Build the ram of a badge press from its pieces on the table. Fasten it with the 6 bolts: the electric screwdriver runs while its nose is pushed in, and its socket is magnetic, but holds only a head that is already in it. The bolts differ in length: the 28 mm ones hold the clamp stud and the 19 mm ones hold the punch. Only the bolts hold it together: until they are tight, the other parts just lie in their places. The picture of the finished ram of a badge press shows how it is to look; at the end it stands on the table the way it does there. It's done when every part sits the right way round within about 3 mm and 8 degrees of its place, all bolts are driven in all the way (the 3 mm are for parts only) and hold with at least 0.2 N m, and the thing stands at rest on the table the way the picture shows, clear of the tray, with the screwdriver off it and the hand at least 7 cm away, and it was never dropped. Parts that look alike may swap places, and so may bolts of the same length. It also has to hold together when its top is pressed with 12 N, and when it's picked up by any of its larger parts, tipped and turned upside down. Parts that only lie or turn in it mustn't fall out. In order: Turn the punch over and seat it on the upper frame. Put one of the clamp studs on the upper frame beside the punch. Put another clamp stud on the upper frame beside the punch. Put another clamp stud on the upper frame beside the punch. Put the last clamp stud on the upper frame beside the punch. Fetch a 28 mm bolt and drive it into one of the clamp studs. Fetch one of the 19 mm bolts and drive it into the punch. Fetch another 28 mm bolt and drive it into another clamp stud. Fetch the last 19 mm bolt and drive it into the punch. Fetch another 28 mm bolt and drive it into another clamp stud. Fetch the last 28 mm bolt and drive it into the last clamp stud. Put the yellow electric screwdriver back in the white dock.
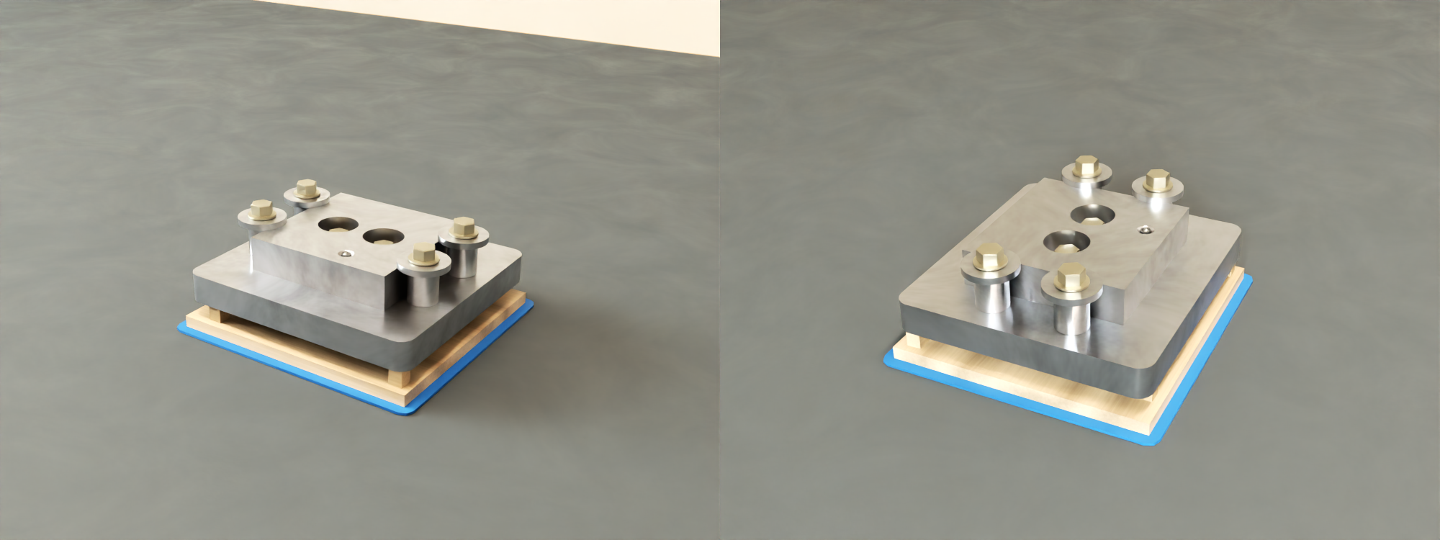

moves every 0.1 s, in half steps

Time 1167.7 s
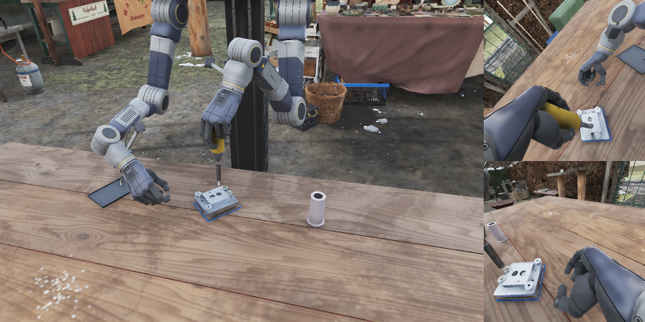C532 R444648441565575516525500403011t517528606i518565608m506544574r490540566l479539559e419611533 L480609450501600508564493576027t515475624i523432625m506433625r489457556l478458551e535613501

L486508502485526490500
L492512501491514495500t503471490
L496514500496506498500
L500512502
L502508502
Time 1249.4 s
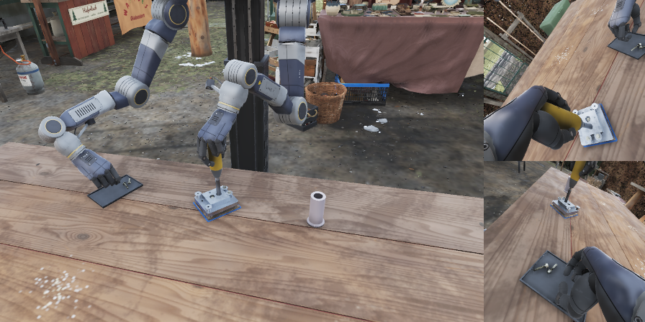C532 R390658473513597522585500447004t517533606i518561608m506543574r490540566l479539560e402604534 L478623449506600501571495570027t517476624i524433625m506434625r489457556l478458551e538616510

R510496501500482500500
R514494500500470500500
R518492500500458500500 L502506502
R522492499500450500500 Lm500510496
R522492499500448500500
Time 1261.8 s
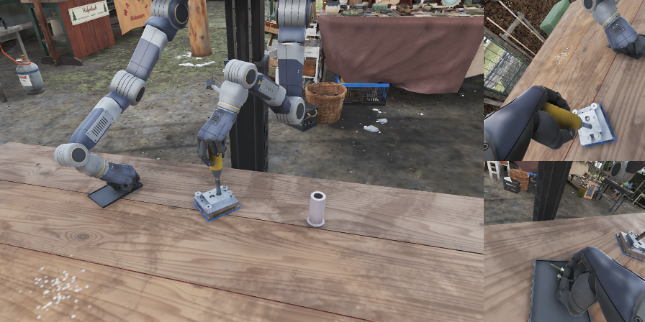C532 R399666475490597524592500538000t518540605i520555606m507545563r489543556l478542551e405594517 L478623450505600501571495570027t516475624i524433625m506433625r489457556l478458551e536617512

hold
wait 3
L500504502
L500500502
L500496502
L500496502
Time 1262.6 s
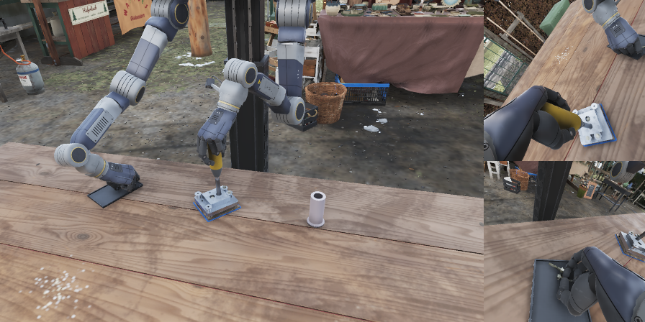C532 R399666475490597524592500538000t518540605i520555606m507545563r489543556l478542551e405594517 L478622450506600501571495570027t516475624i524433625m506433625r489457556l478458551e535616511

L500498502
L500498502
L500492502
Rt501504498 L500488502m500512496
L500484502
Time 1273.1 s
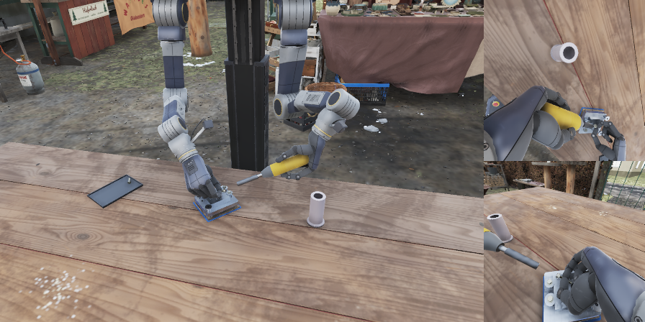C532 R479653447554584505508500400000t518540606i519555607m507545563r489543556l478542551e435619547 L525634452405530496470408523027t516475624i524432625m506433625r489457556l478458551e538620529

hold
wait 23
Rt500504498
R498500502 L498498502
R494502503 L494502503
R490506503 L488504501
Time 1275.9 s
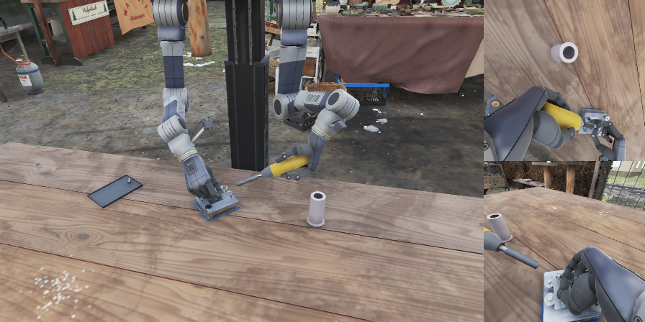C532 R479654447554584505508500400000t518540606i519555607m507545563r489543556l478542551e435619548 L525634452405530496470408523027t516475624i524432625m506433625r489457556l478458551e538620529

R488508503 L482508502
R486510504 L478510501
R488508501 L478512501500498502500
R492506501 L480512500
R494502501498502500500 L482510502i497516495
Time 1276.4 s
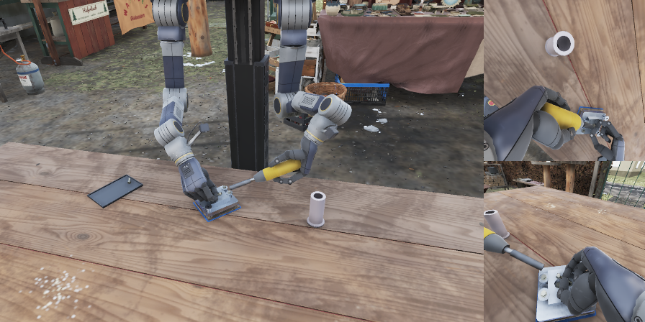C532 R476656447554584505508500400000t518540606i519555607m507545563r489543556l478542551e435619548 L520637452405529496470407523027t516475624i524432625m507433625r489457556l478458551e538620532

R496502502t499505498i501494497 L488506501
L494502503
L498498502
hold
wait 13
Rt499505497
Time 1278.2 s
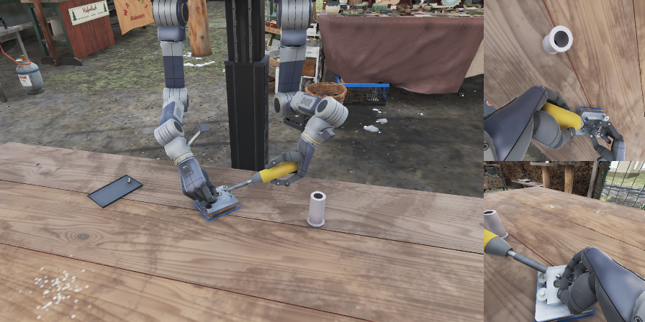C532 R476656447554584504507499400000t518540606i519555607m507545563r489543556l478542551e435619549 L518639451405529496470407523027t516475624i523432625m506433625r489457556l478458551e539620533

hold
hold
Lm499514494
hold
hold
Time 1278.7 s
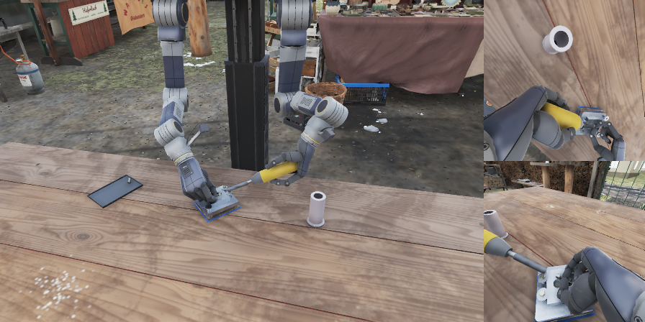C532 R476656447554584504508499400000t518540606i519555607m507545563r489543556l478542551e435619549 L518639451405529496470407523027t516475624i523432625m506433625r489457556l478458551e539620533

hold
Lt502470489
hold
hold
hold
hold
hold
hold
Lt501470489
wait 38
Ri501494496 Lt501470489
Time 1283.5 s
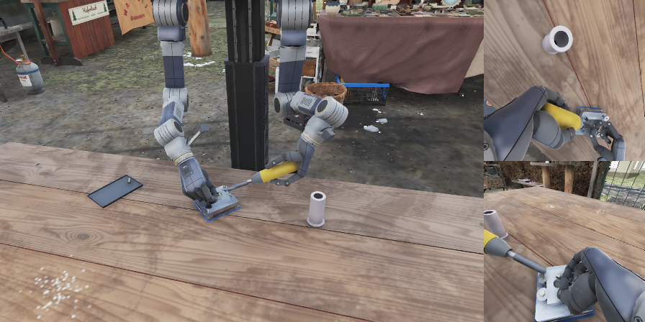C532 R476656447554584504508499400000t518540606i519555607m507545563r489543556l478542551e435619549 L518639451405529496470407523027t516475624i523432625m505433625r489457556l478458551e539620533

hold
hold
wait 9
Rt498505497
hold
hold
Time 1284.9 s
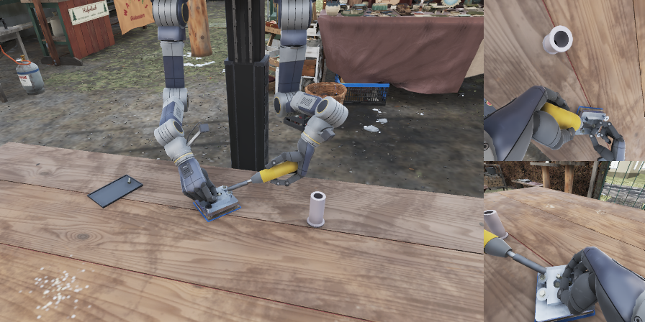C532 R476656447554584504508499400000t518540606i519555607m507545563r489543556l478542551e435619549 L518639451405529496470407523027t515475624i523432625m505433625r489457556l478458551e539620533

hold
hold
hold
hold
hold
hold
hold
hold
hold
hold
hold
hold
hold
hold
hold
hold
hold
hold
hold
hold
hold
hold
hold
hold
hold
hold
hold
hold
Lt502471490
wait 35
Li499516495
hold
hold
hold
hold
hold
hold
hold
hold
Rt499504498
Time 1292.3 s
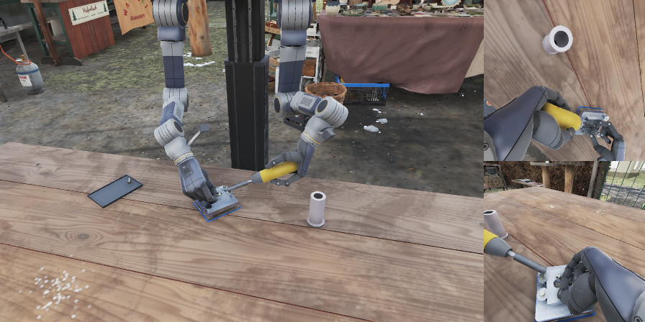C532 R476656447554584504508500400000t518540606i519555607m507545563r489543556l478542551e435619549 L518639451405529496470407523027t515475624i524432625m505433625r489457556l478458551e539620533

hold
hold
hold
hold
hold
hold
hold
hold
hold
hold
Lt503471490
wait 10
L498498502
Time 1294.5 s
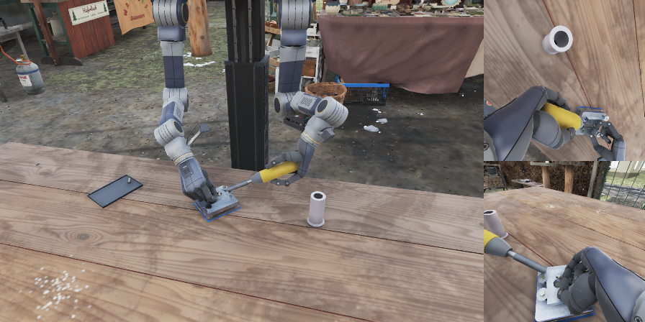C532 R476656447554584504507500400000t518540606i519554607m507545563r489543556l478542551e435619549 L518639451405529496470407523027t516475624i524432625m505433625r489457556l478458551e539620533

L496500500
L492502499m501514494
L488504499
L488504499i497516495
L488504497
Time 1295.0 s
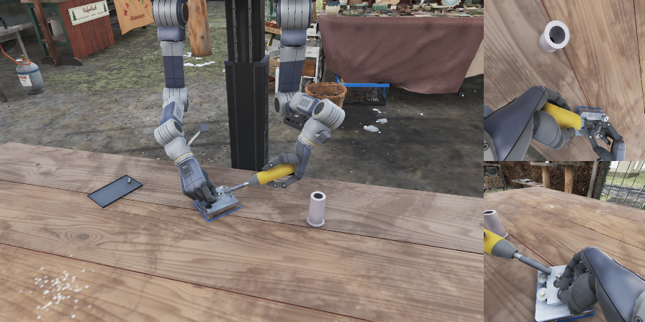C532 R476656447554584504507500400000t518540606i519554607m507545563r489543556l478542551e435619549 L515640451405529496470407523027t516475624i523432625m507433625r489457556l478458551e539620534

L488504497m499514494
R498500504 L488502497
L488502499
L490502501
L493502505
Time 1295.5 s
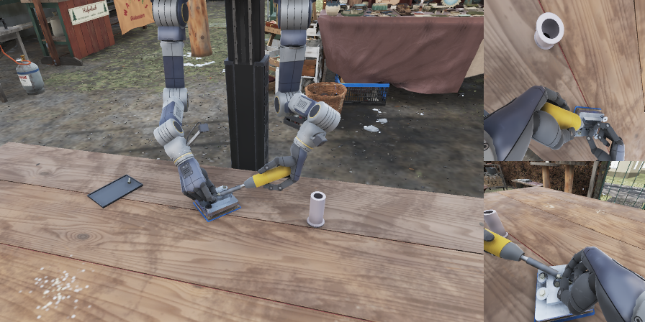C532 R476656447554584504508500400000t518540606i519554607m507545563r489543556l478542551e435619549 L512642450405530496470407523027t516475624i523432625m506433625r489457556l478458551e539620534

R500500502 L494500503
L492498501
hold
L492498501
hold
L492498501
L490498501
hold
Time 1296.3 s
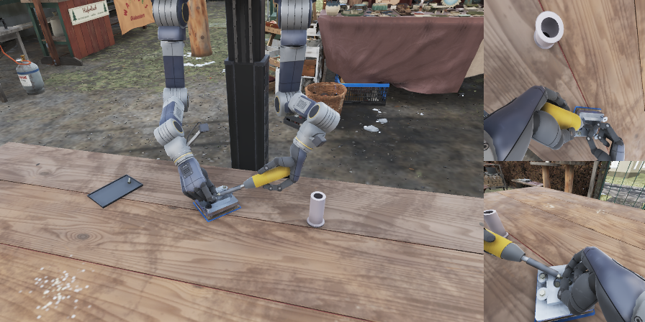C532 R476656447554584504508500400000t517540606i519554607m507545563r489543556l478542551e435619549 L512642450405529496470407523027t516475624i523432625m506433625r489457556l478458551e539620534

hold
L490500501
hold
L488502503t501470490
hold
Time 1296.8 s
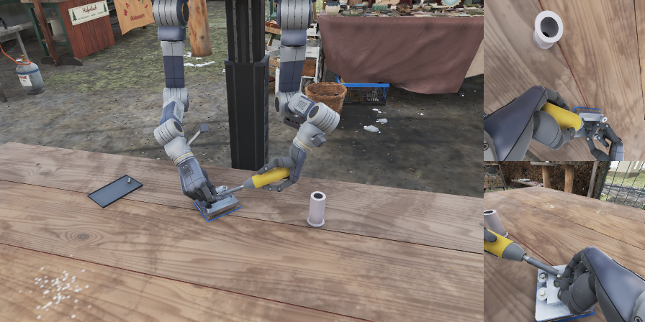C532 R476656447554584504508500400000t517540606i519554607m507545563r489543556l478542551e435619548 L512642450404529495471407523027t516475624i523432625m506433625r489457556l478458551e539620534

L488500503
hold
L488500503500502498500
hold
hold
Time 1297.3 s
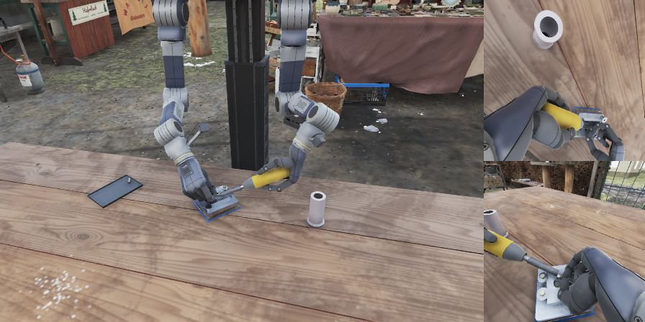C532 R476656447554584504508500400000t517540606i519554607m507545563r489543556l478542551e435619548 L512642450405529495470407523027t516475624i523432625m506433625r489457556l478458551e539620534

hold
hold
hold
hold
hold
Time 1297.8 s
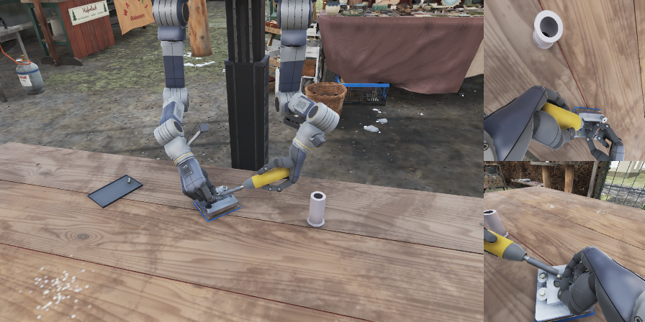C532 R476656447554584504508500400000t517540606i519554607m507545563r489543556l478542551e435619548 L512642450405529495470407523027t516475624i523432625m506433625r489457556l478458551e539620534

hold
Rt500505498
hold
hold
hold
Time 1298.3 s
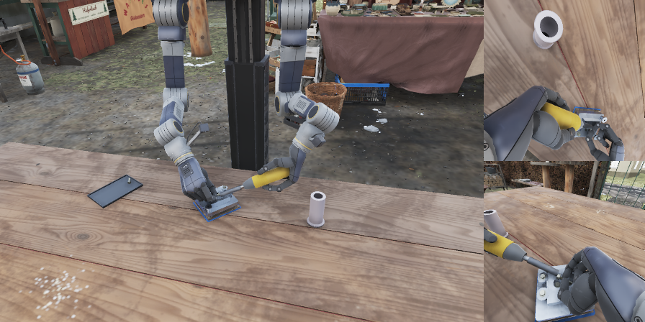C532 R476656447554584504508500400000t517540606i519555607m507545563r489543556l478542551e435619548 L512642450405529495470407523027t516475624i523432625m506433625r489457556l478458551e539620534

hold
hold
hold
hold
hold
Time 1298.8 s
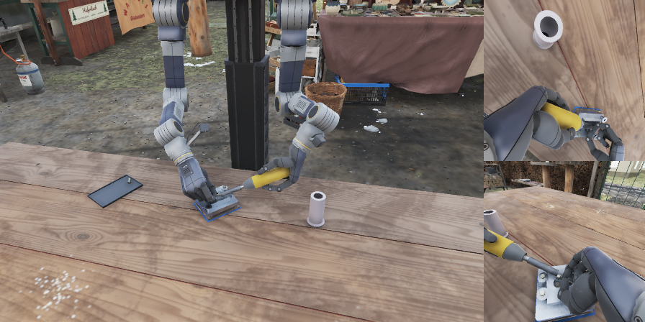C532 R476656447554584504508500400000t517540606i519555607m507545563r489543556l478542551e435619548 L512642450405529495470407523027t516475624i523432625m506433625r489457556l478458551e539620534

hold
hold
Li499515495
hold
hold
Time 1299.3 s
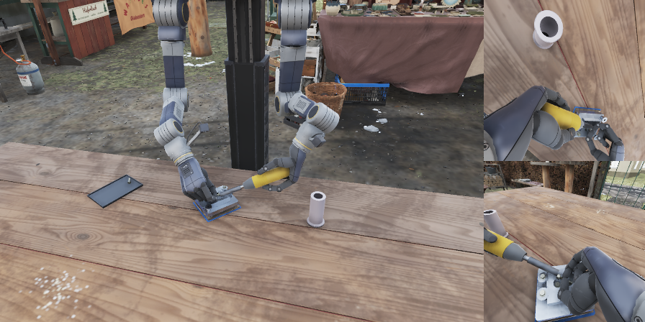C532 R476656447554584504508500400000t517540606i519555607m507545563r489543556l478542551e435619548 L512642450405529495470407523027t516476624i524433625m507433625r489457556l478458551e539620534

Lm499513495
hold
L489500505
hold
Rt501505498 L487500506
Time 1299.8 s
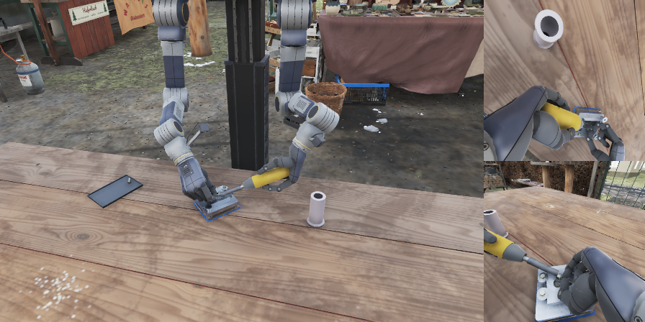C532 R476656447554584504508500400000t517540606i519555607m507545563r489543556l478542551e435619548 L512642450405529495470407523027t516475624i524433625m506433625r489457556l478458551e539620534

hold
L486500504
hold
L488500503
L489500505t502470489
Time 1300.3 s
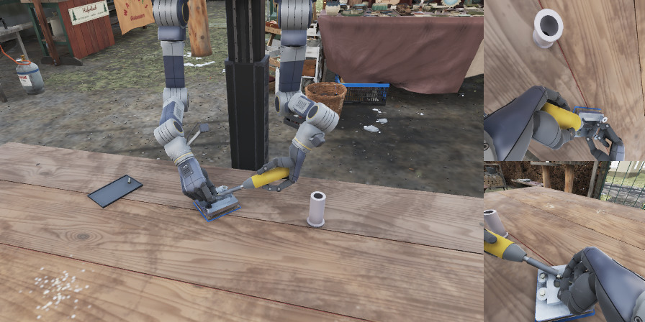C532 R476656447554584504508500400000t517540606i519555607m507545563r489543556l478542551e435619548 L511642450405529495470407523027t516476624i524433625m506433625r489457556l478458551e539620535

L489502507
hold
L487500506
L487498506
L487496506
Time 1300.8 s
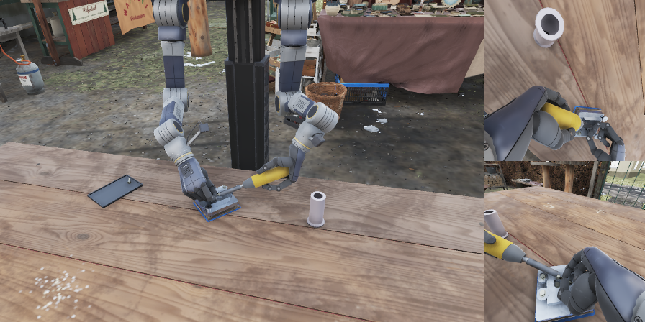C532 R476656447554584504508500400000t517540606i519555607m507545563r489543556l478542551e435619548 L511642450405529495470407523027t516475624i524433625m506433625r489457556l478458551e539620535

L488496503
L488498499t503470490
L492500501
L492502503
hold
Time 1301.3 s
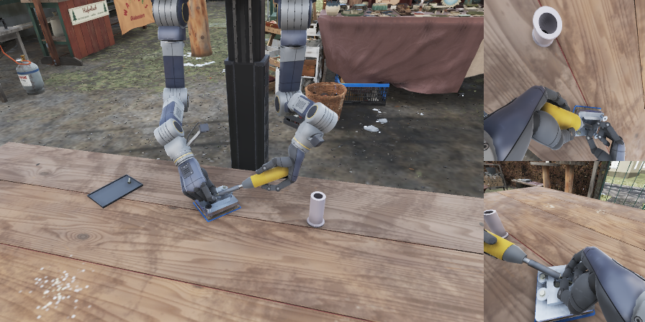C532 R476656447554584504508500400000t518540606i519555607m507545563r489543556l478542551e435619548 L511642450405529496470407523027t516476624i524433625m506433625r489457556l478458551e539620535

L492500503
hold
hold
hold
hold
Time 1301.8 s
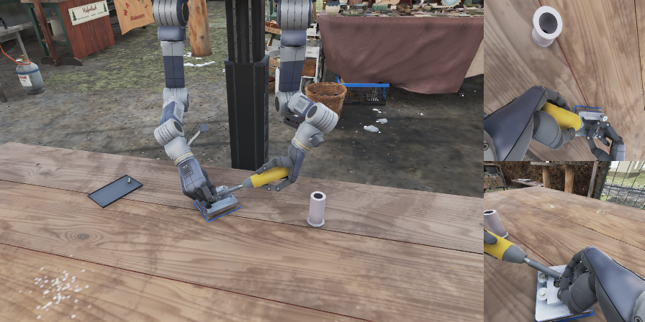C532 R476656447554584504508500400000t518540606i519555607m507545563r489543556l478542551e435619548 L511642450404529496471407523027t516475624i524433625m506433625r489457556l478458551e539620535

hold
hold
hold
hold
hold
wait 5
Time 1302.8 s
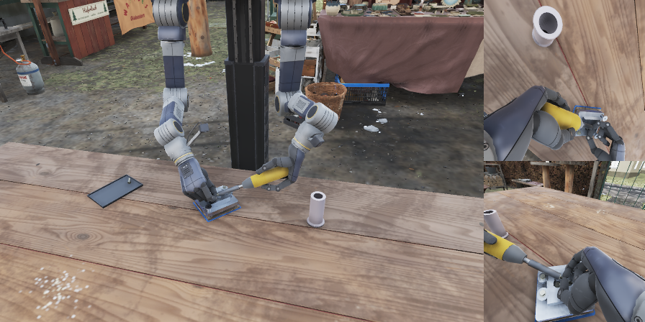C532 R476656447554584504508500400000t518540606i519555607m507545563r489543556l478542551e435619548 L511642450404529496471407523027t516476624i524433625m506433625r489457556l478458551e539620535

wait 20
Li498515495
Lt503469489
hold
hold
hold
hold
hold
hold
hold
hold
hold
hold
hold
hold
hold
hold
hold
hold
Rt500504498
hold
hold
L494498503
R498502502t500503499i501495497
Rt500501500i500499500 L496498502
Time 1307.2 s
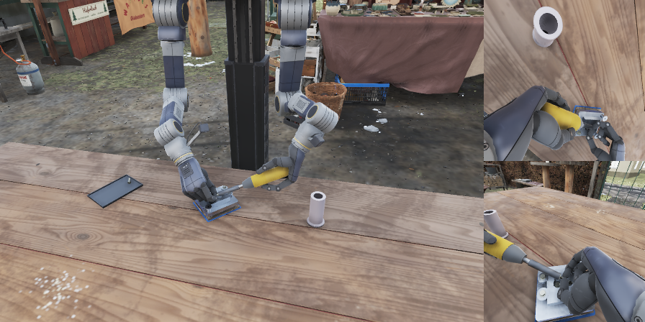C532 R476656447554584504508500400000t518540606i519555607m507545563r489543556l478542551e435619548 L511642450404529496471407523027t516475624i524433624m506433625r489457556l478458551e539620535

Rt500499500i500501500 L498496502
Rt500497500i500503500 L498496502
Rt500499500i500501500 L500496502
Rt500498500i500502500 L500496502
Rt499492501i498507501m500499502r500499502l500499501 Li497516495
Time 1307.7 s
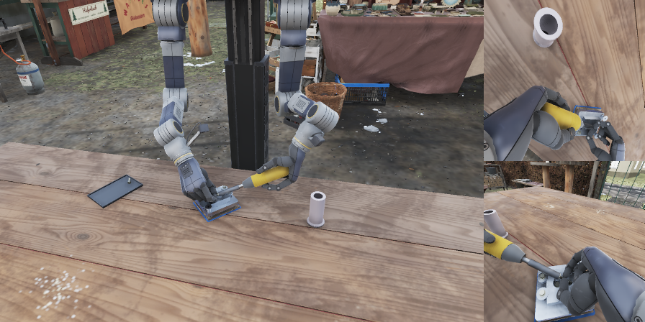C532 R476656447554584504508500400000t518539605i519556607m507545563r489543556l478542551e435619549 L511642450405530496470407523027t516475624i524433624m506433625r489457556l478458551e539620535

Rt499490502i498509501m500499506r500498504l500499504
R500500500t499489502i498509501r501497505l500499503 L502496502
Rt499492502i499507501m500500506r500499506l501499505
R500502502t499492501i499506501m500500506r500500504l501500503 L500498500
R500502504m500500506r500500504l501499505
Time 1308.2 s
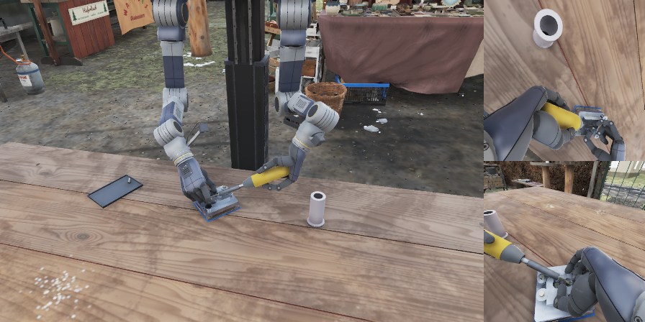C532 R476656447554584504508500400014t518527606i517567607m507544572r490541563l478540557e435619548 L511642450405530496470407523027t516475624i522432625m506433625r489457556l478458551e539620534

Rt499501500i500498500m500500503
R500502504t500506499i501494499m500500498r501500500l501500500
Rt500509498i501492498r500500497l501500497
Rm500500497
R500498502m500500497r499500497l500500498
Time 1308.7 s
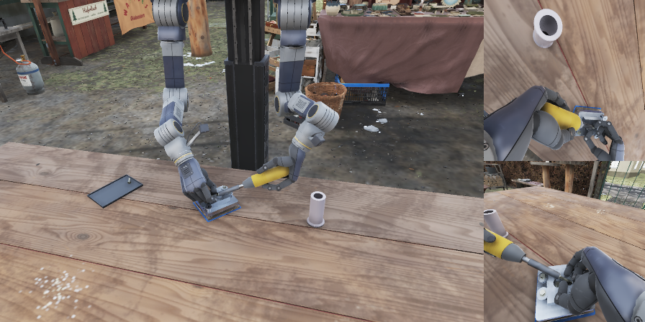C532 R476656447554584504508500400003t518534604i518560606m507544571r490540562l479539556e435619549 L511642450405530496470407523027t516475624i522432625m506433625r489457556l478458551e539620534

R498494500m500500497r500500497l500500498
R496488500t499495502i499504502m499500500r500500499l500500499
R492480499500500500500m499501503r500500505l500500504 L502496504
R488476499r500500506 L504496504
R480474498500498498500m500500502r500501504l500500504 L508494503
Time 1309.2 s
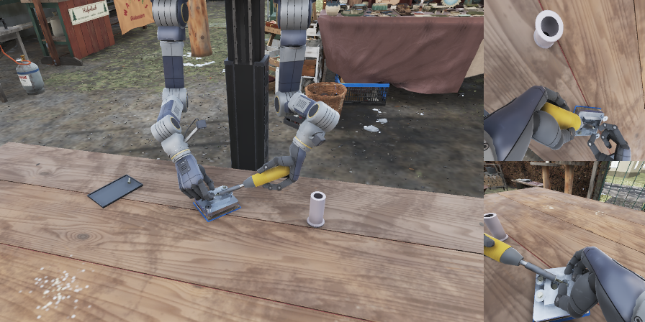C532 R474653447554584504508500400009t517530606i518564608m506544571r490540564l479539558e435619548 L512642450405530496470407523027t516475624i522432625m506433625r489457556l478458551e539620534

R470476497t500499500m500500502r500500502 L510490503
R462480498500496496500 L512484503t502470489
R453486497501494494500m500500502 L512478503
R447488494501494494500 L514472502498502498500
R443490495502494496500 L512464503496506498500
